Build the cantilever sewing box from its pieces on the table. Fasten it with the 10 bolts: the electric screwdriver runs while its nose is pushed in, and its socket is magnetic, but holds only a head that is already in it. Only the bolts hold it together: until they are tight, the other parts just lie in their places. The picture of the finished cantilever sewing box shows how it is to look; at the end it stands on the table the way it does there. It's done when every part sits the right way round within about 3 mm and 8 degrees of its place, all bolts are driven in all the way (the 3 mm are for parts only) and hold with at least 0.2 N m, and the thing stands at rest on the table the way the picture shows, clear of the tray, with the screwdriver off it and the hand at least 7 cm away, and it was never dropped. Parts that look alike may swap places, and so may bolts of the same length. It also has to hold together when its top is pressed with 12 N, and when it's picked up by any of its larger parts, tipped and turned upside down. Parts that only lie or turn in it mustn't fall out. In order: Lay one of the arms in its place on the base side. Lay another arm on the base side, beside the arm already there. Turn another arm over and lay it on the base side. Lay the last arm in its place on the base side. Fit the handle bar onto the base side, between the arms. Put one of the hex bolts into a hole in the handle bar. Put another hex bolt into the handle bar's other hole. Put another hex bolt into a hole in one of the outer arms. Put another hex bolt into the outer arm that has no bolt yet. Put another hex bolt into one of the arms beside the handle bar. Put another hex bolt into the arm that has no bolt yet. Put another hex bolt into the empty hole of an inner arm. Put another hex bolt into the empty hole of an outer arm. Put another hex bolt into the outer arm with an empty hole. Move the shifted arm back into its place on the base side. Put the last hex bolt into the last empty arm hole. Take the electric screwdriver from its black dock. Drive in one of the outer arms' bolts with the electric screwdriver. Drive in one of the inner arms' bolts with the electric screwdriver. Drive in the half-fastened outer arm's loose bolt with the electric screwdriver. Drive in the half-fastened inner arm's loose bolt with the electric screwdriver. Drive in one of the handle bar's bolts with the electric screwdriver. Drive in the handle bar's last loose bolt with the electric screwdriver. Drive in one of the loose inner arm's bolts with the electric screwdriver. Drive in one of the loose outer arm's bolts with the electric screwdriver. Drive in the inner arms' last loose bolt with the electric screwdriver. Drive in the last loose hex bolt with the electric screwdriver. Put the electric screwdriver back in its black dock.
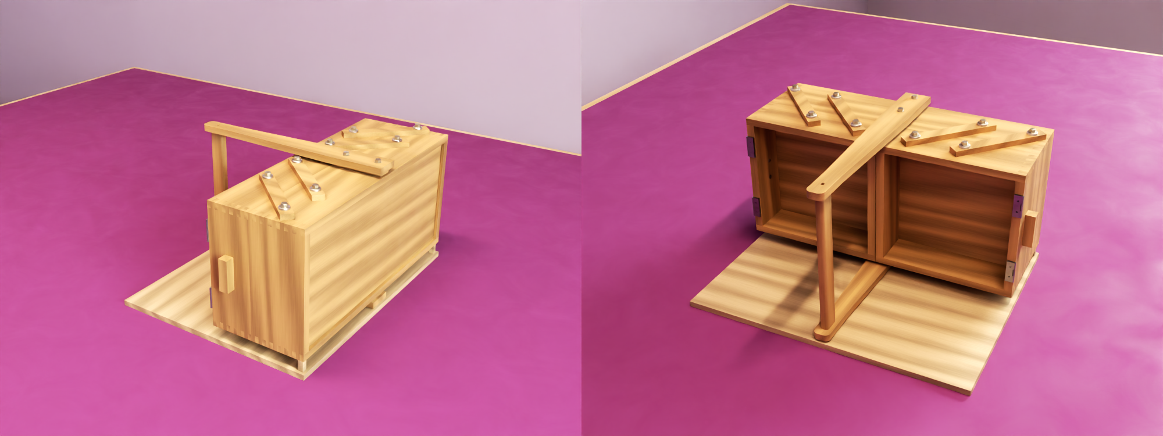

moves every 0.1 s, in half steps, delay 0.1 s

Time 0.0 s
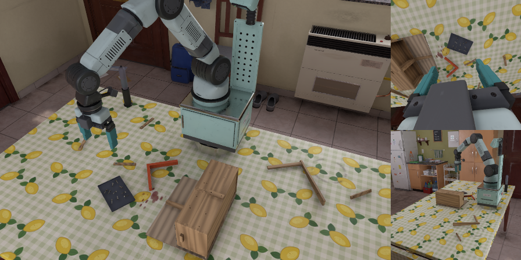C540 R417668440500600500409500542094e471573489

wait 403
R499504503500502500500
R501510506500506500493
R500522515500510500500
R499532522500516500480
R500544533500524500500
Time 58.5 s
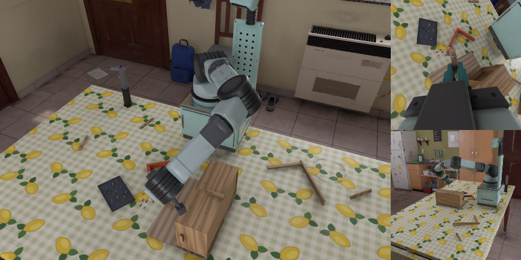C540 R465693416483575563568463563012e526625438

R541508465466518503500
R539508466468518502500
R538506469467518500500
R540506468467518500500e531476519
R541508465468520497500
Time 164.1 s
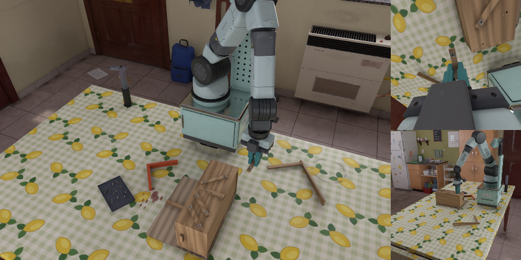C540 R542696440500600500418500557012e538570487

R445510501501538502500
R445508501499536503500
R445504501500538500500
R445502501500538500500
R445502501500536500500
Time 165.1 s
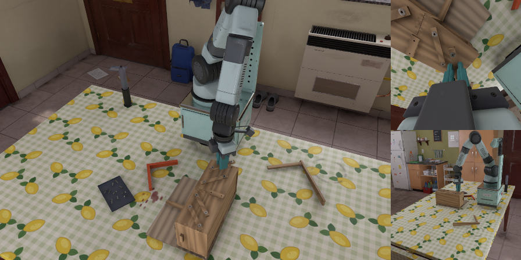C540 R515700441500600500466500594012e529571480

R496512500500502500500
R500506500
hold
hold
hold
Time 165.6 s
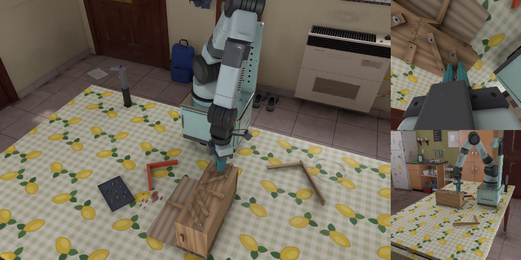C540 R514702441500600500469500595012e529572478

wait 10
R500504500
R500510500
R500514500498500501500
R500514500
R498512501
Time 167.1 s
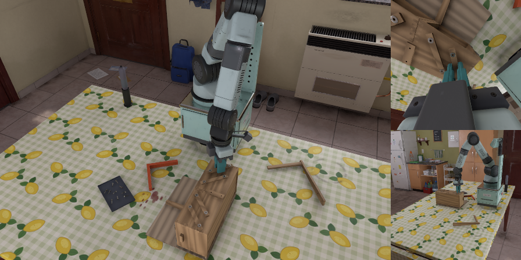C540 R514704441500600500469500595012e529573476

hold
R500504500
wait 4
R500502500500500500515
R500502500500500500509
hold
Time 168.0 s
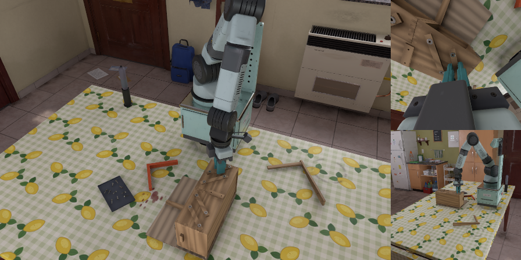C540 R514705441500600500469500595019e529574475

hold
hold
R498502501
R500500500
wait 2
R500500500500500500504
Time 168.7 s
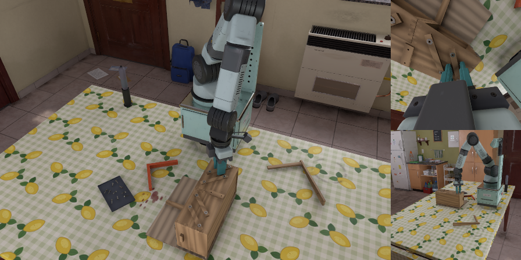C540 R514705441500600500469500595021e529574475

hold
hold
R500500500500500500497
hold
hold
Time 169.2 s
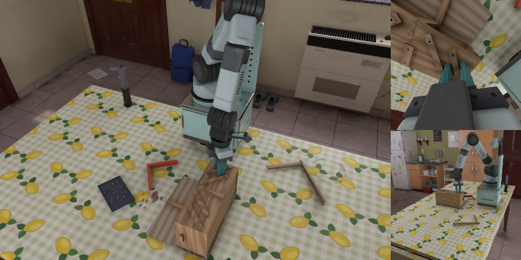C540 R514705441500600500469500595022e529574475

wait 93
R500500500500500500503
R500496500
R500490500
R506484499501500502497
R514482498500502504497
R530480499499502507500
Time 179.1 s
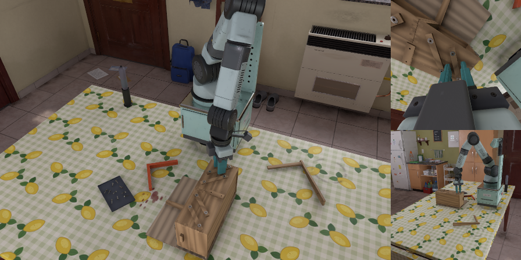C540 R514703441499600500469500595024e529573477

R545478501498504510500
R537484503498502510500
Re506496513
R504498503e482494500
R529490504499502507500
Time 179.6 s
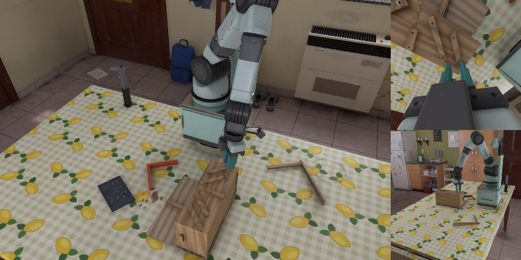C540 R522699441493600499471499596023e538572484

R561482507498504514505e556502545
R554486508497504512500e536498534
R524494504e494494507
Re469492490
R499500498500500500497e463492486
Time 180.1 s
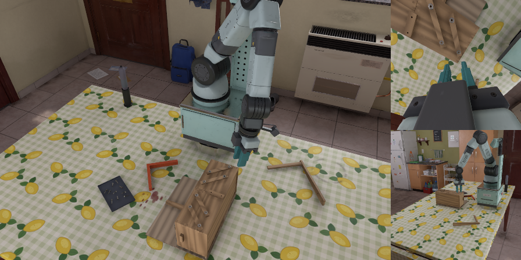C540 R531697443485599498474498596028e542571489

R500500500e463492486
Re465494487
R516494506500502504500e487496501
R548486517497504512503
R559486523496504515500e538500529
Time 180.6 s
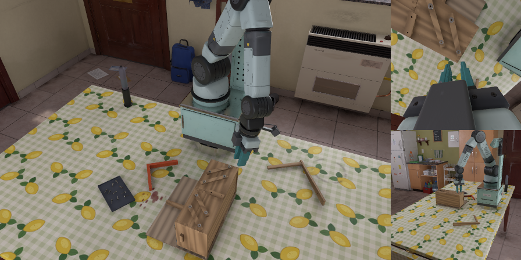C540 R532696443484599498474498597025e535569487

R536492516498502510500e511500510
Re485498492
Re475498485
R503500501500500500503e479498488
R528496518499502507500
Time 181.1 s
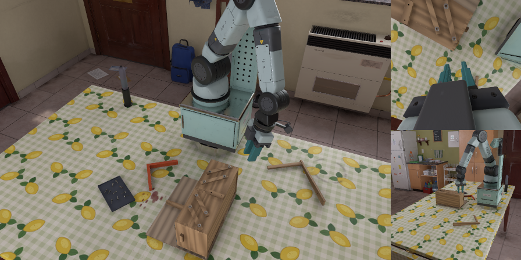C540 R539694446477597496476498597028e536568489

R559492537497504517500e539506517
R579492547495506522500e549512515
R578494550494508525500e545518501
R578500550493506523500e548526495
R579506547495506522504
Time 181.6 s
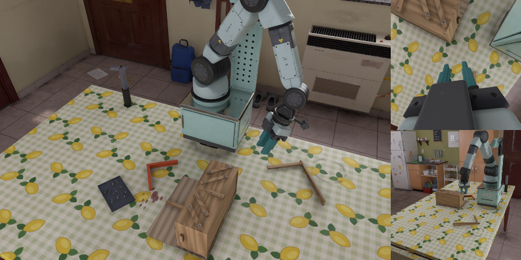C540 R554693455463593494480498598031e544571491

R578518543494506520500
R575530538495506518500
R570546536495504518497
R563558535496504515500e596570526
R555566534495504513500e599574547
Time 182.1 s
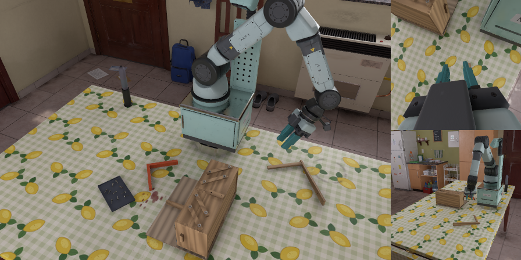C540 R574699466446584492485500599035e563583491

R549570530496502511500e591578557
R546576532496502511500e583584560
R543578535496502511500e576590564
R538580535497502508500
R531574530496502506500
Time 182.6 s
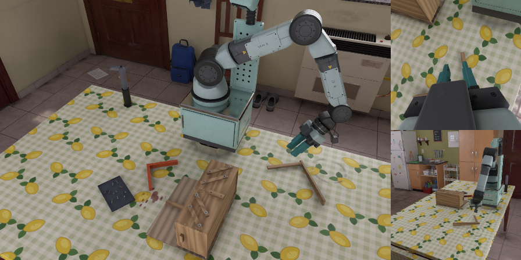C540 R587718475436576491488502599032e588605506

R524566524498500505500
R517552517500500504500
R509536509
R504522505
R503510501
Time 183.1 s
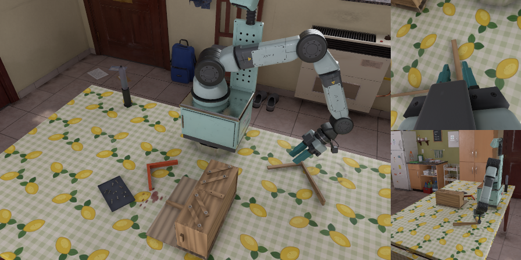C540 R593733481432573490489503599032e595622509

hold
R500500500498500501500
hold
R500500500500500500500
hold
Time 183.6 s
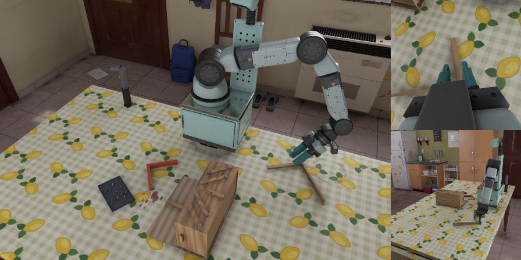C540 R593735481432573490489504599032e596623509

hold
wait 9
R503508501
R503518501
R504526500499500498500
R505528497e504520489
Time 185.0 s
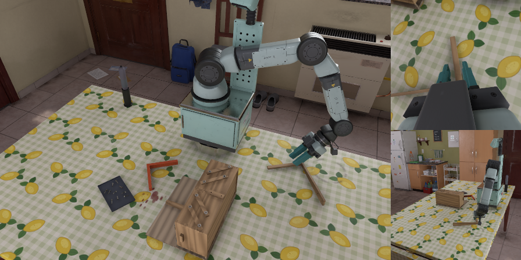C540 R593736481432573490489503599032e596624509

R504522498
R500512500
R501506502
hold
hold
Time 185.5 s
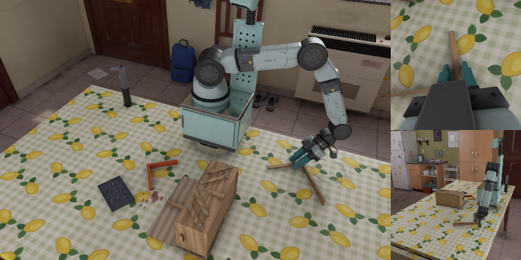C540 R594741481433573490489504599032e597628508

R500500500502500499476
hold
R500500500500500500500
hold
hold
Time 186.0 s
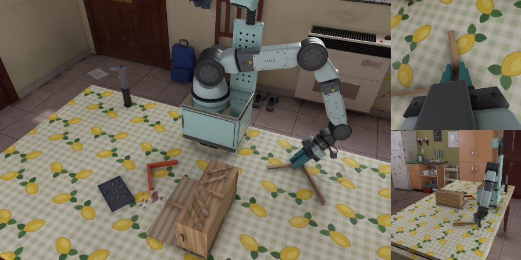C540 R594741481433574490489503599017e597628507

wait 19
Re498498492
Re493496475
Re490496460
Re489496457
R500498500e489496463
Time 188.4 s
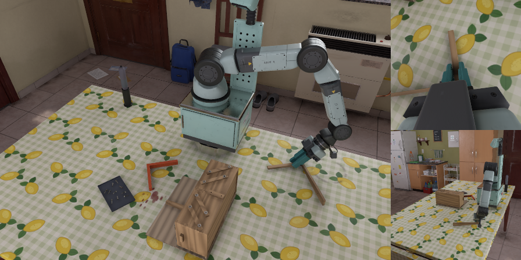C540 R594741481433573490489503599017e596627503

R500492500
R498484501
R497472499502500499500
R493456494504498498500
R485438487505496496500
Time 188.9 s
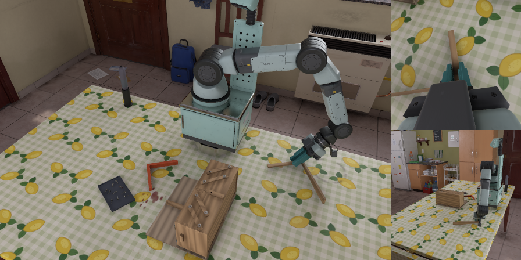C540 R594738481433574490489503599017e593624498

R478426481506496495500
R473418475510496493500e451414474
R467414471512494492500
R461410469513492490500
R459410473513492490500
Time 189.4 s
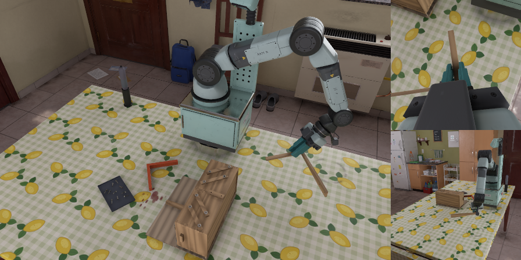C540 R588718475438578493484496599017e583604494

R457410474513492490500
R455412475513492490500
R450414477515492489500
R444416480514490487500e403428496
R442422481514490487500e394436490
